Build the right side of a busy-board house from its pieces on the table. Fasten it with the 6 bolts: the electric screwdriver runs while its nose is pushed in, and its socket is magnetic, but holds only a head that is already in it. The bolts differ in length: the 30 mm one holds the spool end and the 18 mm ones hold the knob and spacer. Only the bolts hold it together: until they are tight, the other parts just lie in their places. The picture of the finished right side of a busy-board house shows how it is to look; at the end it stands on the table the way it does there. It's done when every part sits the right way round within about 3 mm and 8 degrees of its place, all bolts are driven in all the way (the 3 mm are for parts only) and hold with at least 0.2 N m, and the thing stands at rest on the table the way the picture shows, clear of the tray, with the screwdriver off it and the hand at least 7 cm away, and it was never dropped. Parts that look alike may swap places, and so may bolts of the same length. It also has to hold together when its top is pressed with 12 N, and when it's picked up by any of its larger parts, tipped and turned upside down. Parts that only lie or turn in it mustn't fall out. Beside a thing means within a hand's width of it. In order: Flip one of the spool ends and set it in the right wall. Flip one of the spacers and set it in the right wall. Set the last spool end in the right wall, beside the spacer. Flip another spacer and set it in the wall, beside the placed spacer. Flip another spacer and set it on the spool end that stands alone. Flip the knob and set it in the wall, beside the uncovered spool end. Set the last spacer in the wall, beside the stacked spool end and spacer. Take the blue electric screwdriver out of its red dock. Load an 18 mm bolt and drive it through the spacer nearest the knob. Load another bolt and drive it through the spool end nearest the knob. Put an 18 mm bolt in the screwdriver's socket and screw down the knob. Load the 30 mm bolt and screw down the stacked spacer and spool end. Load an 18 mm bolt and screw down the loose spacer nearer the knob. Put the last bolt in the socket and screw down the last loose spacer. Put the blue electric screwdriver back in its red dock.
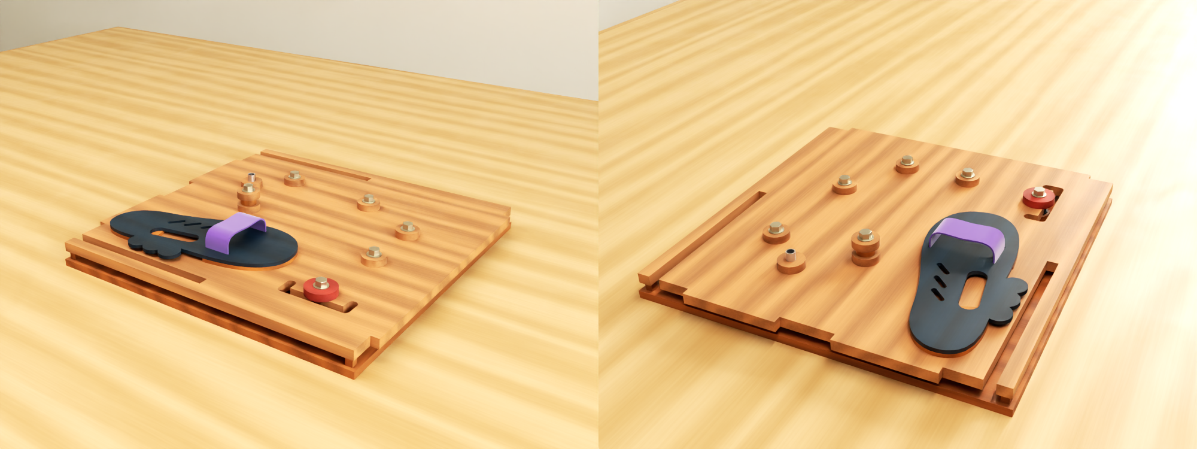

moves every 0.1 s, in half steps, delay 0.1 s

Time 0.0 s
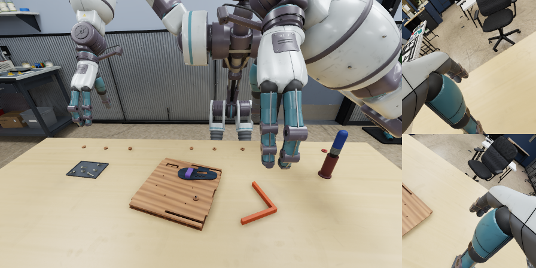C532 R405563393500600500493500400119t521487652i530630654m506630655e415423492 L527542318500600500506500600119t521513652i530370654m506370654e625550355

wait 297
R500492500 L500490500
R500476500498500501500e500480506 L500474500498500501500e499478503
R500466500e492470507 L501462502e497468509
R501472502500500500500e487470500 L501470502500500500500
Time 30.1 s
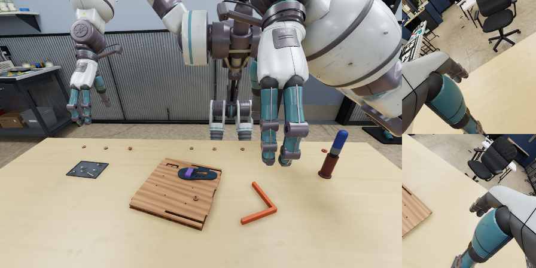C532 R405559393499600499493499400119t521487652i530630654m506630655e415419493 L527538318500600499506501600119t521513652i530370654m506370654e624545356

L498498501
R499502498502500499500 L499508498e495508504
hold
L501498497500500500500
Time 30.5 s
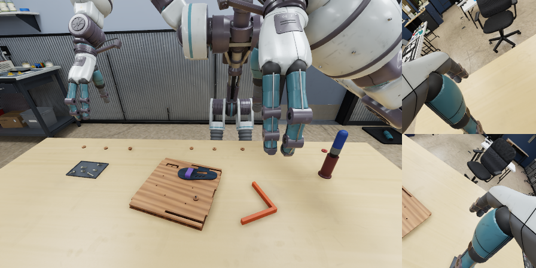C532 R404558393500600500493500400119t521487652i530630654m506630655e414417492 L527537318500600500506500600119t521514652i530370654m506370654e624545357

hold
L499498503
hold
B496497500
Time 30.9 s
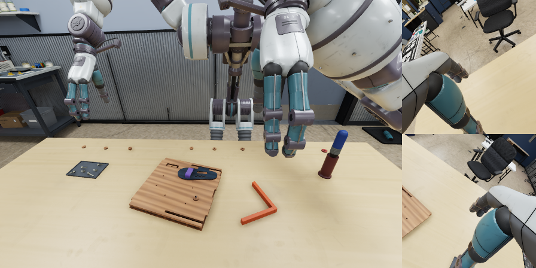C532 R405557393500600500493500400119t521487652i530630654m506630655e414417492 L527537318500600500506500600119t521514652i530370654m506370654e624545357

B490492500
B483486500
B477481500
B472477499
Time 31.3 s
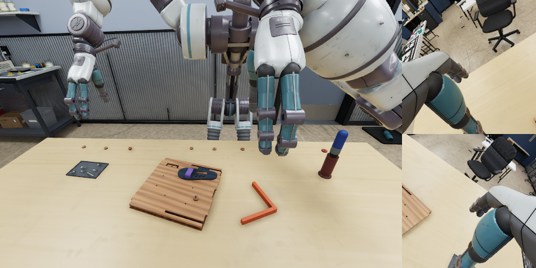C532 R401557398499600500493500400119t521487652i530630654m506630655e409416499 L524537322500600501506499600119t521513652i530370654m506370654e619545364

B468473499
B464470500
B460467500
B458465500
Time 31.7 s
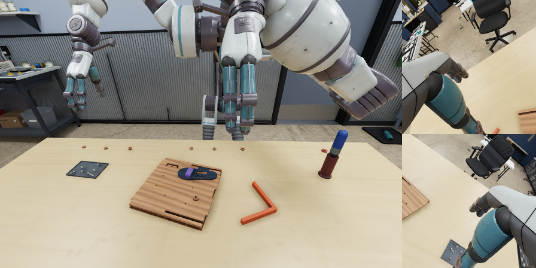C532 R390557414500600500493500400119t521487652i530630654m506630655e397417515 L512537338500600500506500600119t521513652i530370654m506370654e607545380

B456464499
B456464499
B456464499
B458465500
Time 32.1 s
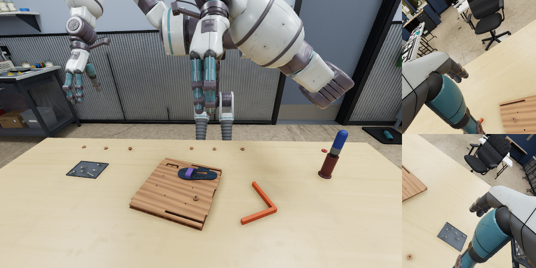C532 R375557435500600500493500400119t521487652i530630654m506630655e383417536 L497536359500600500507500600119t521514652i530370654m506370654e592545400

B460466500
B463469500
B466473499
B471476499
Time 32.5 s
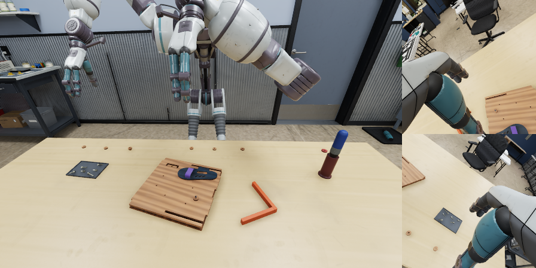C532 R361557453500600500493500400119t521487652i530630654m506630655e370417554 L483536377500600500507500600119t521514652i530370654m506370654e579545418

B477480500
B482485500
B488490500
B494495500
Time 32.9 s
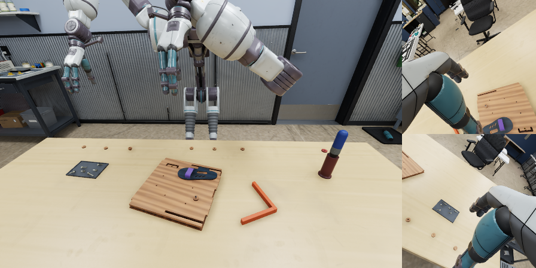C532 R354557464500600500493500400119t521487652i530630654m506630655e364417563 L476536388501600500507500600119t521514652i530370654m506370654e573545426

hold
hold
hold
hold
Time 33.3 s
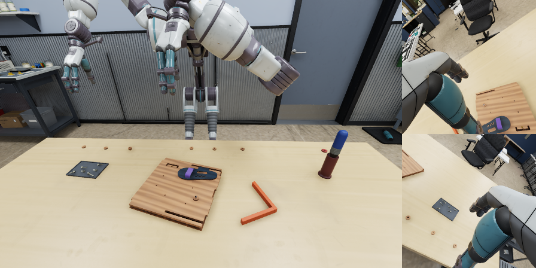C532 R354557464500600500493500400119t521487652i530630654m506630655e364417563 L476537388500600500507500600119t521514652i530370654m506370654e573545427

hold
hold
hold
hold
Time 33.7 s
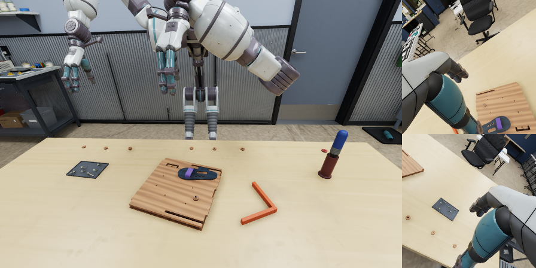C532 R354557464500600500493500400119t521487652i530630654m506630655e364417563 L475536388500600500507500600119t521514652i530370654m506370654e573545427

hold
hold
hold
hold
hold
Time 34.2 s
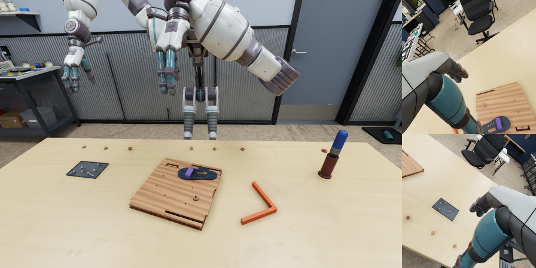C532 R354557464500600500493500400119t521487652i530630654m506630655e364417563 L476537388500600500507500600119t521514652i530370654m506370654e573545427

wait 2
E502496
E512476
E526445
E540416
E547402
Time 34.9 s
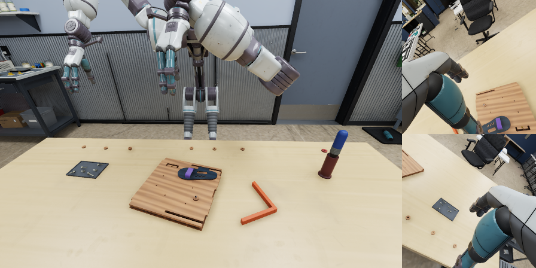C532 R354557464500600500493500400119t521487652i530630654m506630655e364417563 L476537388500600500507500600119t521514652i530370654m506370654e573545427

E543410
E530438
hold
hold
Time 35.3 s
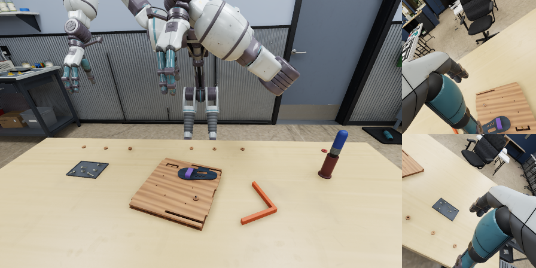C532 R354557464500600500493500400119t521487652i530630654m506630655e364417563 L476537388500600500507500600119t521514652i530370654m506370654e573545427

hold
hold
hold
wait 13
Re505494492
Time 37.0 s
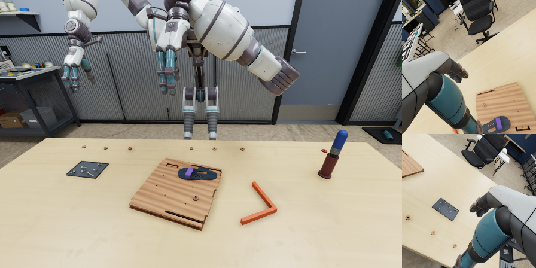C532 R354557464500600500493500400119t521487652i530630654m506630655e364417563 L476537388500600500507500600119t521514652i530370654m506370654e573545427

Re509492487
R498496498
R496490498e486518535
R500484500e471538566
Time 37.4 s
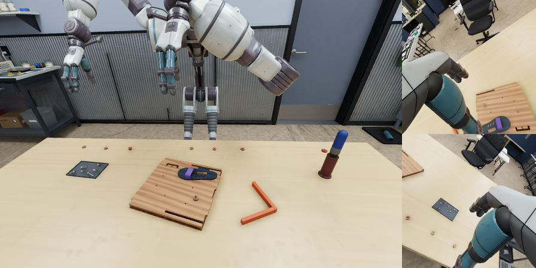C532 R353556464499600499493499400119t521487652i530630654m506630655e364416563 L476537388500600500507500600119t521514652i530370654m506370654e573545427

R504482504e462554587
R509476507
R515470507
R515474507
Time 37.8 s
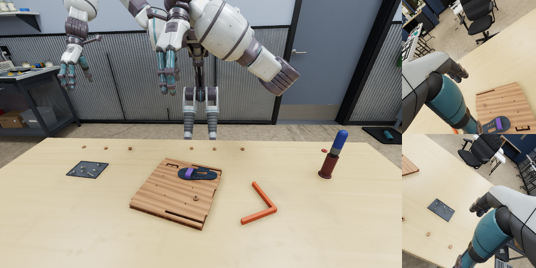C532 R353553464499600500492499400119t521487652i530630654m506630654e359424576 L476537388500600500507500600119t521514652i530370654m506370654e573545427

hold
hold
hold
hold
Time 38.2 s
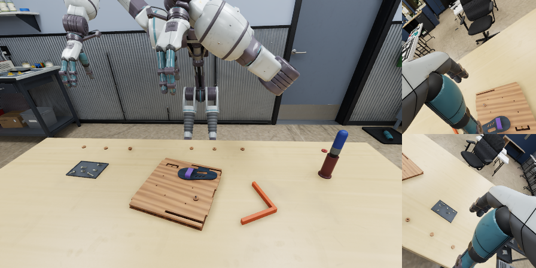C532 R354551464500600500493500400119t521486652i530630654m506630654e358426579 L476537388500600500507500600119t521514652i530370654m506370654e573545427

hold
hold
hold
hold
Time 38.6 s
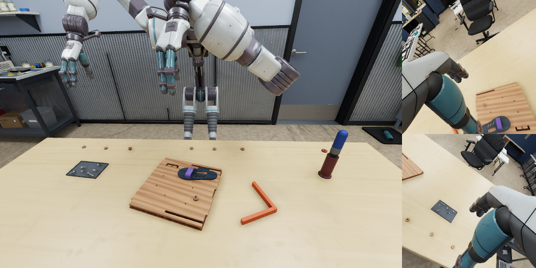C532 R354551464500600500493500400119t521486652i530630654m506630654e358426579 L475536388500600500507500600119t521514652i530370654m506370654e573545427

hold
R500500498
R498500498
R494502496e483520511
